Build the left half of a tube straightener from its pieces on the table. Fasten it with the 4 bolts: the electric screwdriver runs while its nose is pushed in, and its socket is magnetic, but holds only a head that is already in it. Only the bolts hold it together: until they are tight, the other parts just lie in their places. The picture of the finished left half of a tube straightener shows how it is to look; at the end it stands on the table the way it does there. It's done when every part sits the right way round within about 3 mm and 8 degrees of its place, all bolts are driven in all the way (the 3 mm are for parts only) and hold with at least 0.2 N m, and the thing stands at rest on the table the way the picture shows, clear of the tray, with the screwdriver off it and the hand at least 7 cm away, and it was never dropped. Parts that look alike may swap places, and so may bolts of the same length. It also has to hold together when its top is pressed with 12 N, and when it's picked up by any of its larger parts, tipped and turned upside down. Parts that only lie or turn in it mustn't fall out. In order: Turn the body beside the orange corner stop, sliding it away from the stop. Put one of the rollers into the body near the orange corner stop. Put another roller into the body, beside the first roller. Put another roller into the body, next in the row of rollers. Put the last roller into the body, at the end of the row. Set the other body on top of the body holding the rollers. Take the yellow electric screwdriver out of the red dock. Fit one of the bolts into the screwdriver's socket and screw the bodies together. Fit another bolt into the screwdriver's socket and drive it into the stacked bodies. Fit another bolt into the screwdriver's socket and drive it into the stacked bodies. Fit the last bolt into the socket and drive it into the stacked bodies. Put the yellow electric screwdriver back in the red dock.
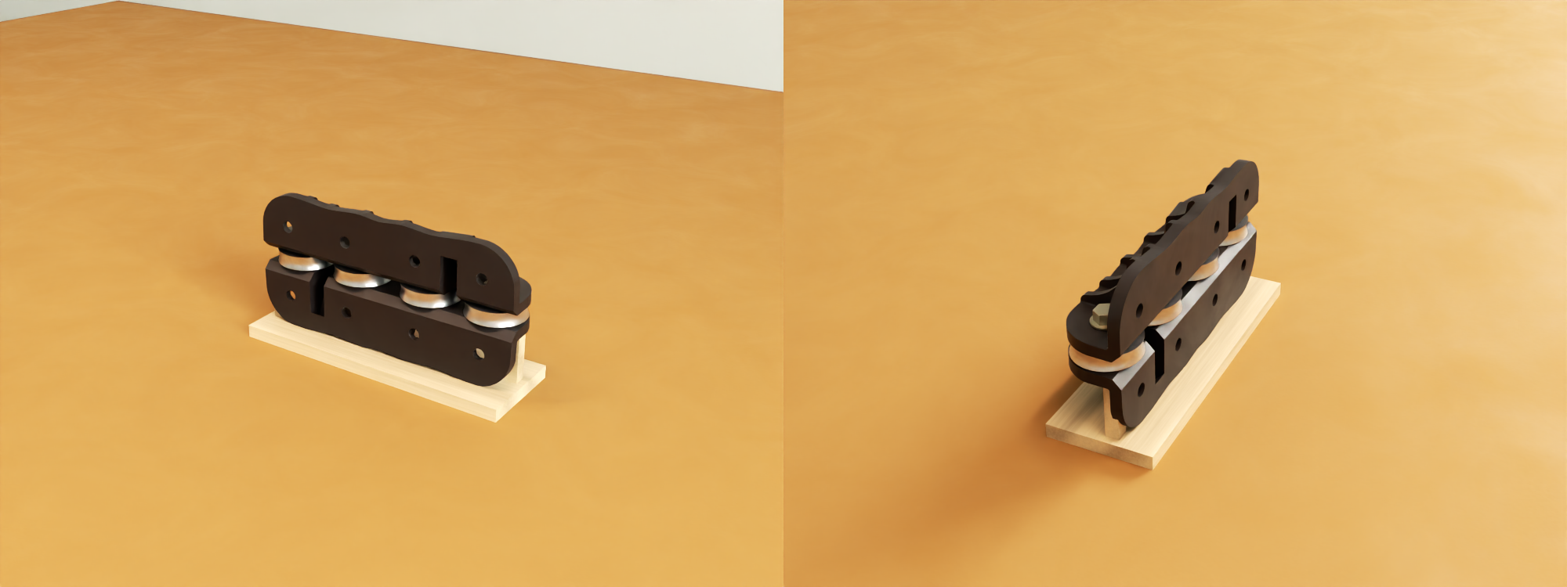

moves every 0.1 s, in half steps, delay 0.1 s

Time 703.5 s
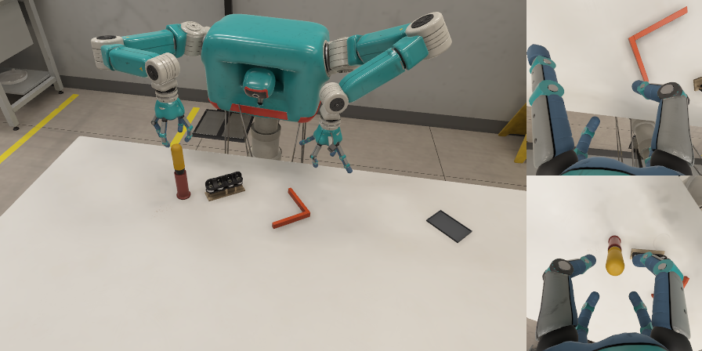C541 R435669483501600498596498472070t500458623i541500623m500541623r458500623e382625533 L551686480501600501428501431067t500540621i595500609m500460621r404500609e610594495

hold
hold
hold
hold
hold
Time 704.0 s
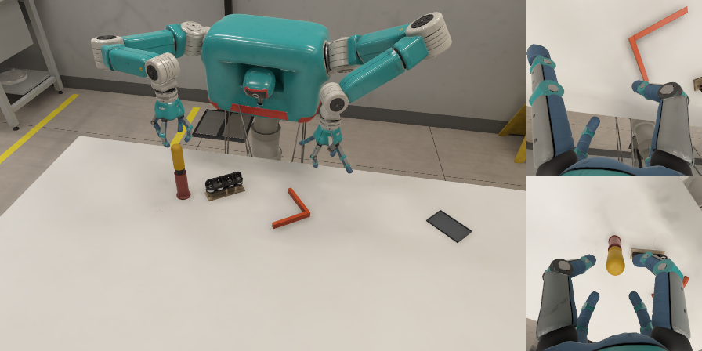C541 R435669483501600498596498472070t500458623i541500623m500541623r458500623e383625533 L551686480501600501428501431067t500540621i595500609m500460621r404500609e610594495

hold
hold
hold
hold
hold
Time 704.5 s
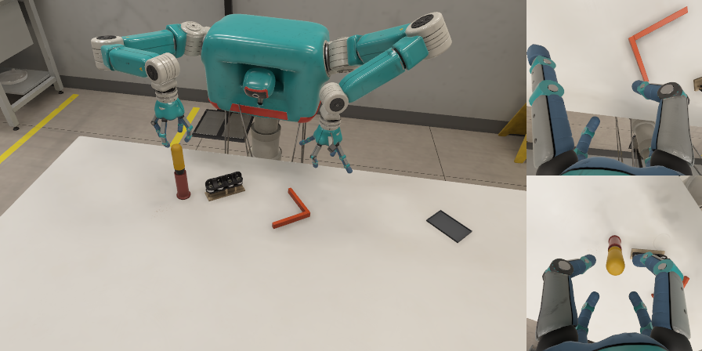C541 R435669483501600498596498473070t500458623i541500623m500541623r458500623e383625533 L551686480501600501428501431067t500540621i595500609m500460621r404500609e610594495

done
